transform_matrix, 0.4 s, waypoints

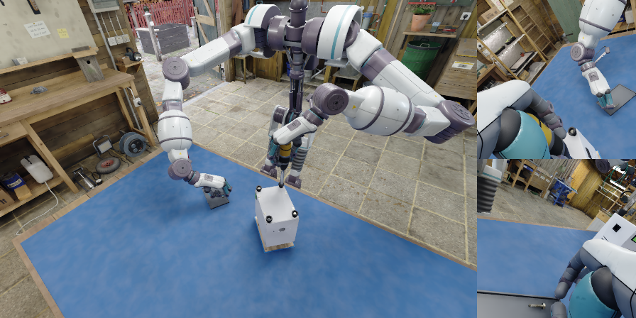R 596 -40 29, -12 17 -98, -53 82 20, 0, tips 24 44 133, 27 72 136, 9 54 93. L 514 221 327, 3 -2 -100, -80 61 -3, 26, tips 23 -33 153, 34 -76 154, 9 -82 154. Base. Camera 1087 481 843, -60 -49 -64, -60 80 -5
right matrix: -0.839 -0.532 -0.116 0.596 -0.545 0.821 0.169 -0.040 0.005 0.205 -0.979 0.029; gripper: 0.000; thumb: 0.024 0.044 0.133; index: 0.027 0.072 0.136; middle: 0.009 0.054 0.093
left matrix: -0.605 -0.796 0.027 0.514 -0.796 0.605 -0.017 0.221 -0.003 -0.032 -0.999 0.327; gripper: 0.026; thumb: 0.023 -0.033 0.153; index: 0.034 -0.076 0.154; middle: 0.009 -0.082 0.154
base: 0.000 0.000 0.000

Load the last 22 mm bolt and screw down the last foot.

right matrix: -0.838 -0.534 -0.115 0.596 -0.546 0.821 0.169 -0.040 0.005 0.204 -0.979 0.029; gripper: 0.001; thumb: 0.024 0.045 0.134
left matrix: -0.605 -0.796 0.028 0.516 -0.796 0.605 -0.016 0.220 -0.004 -0.032 -0.999 0.327; gripper: 0.011; thumb: 0.024 -0.063 0.143; index: 0.032 -0.067 0.151; middle: 0.008 -0.062 0.145
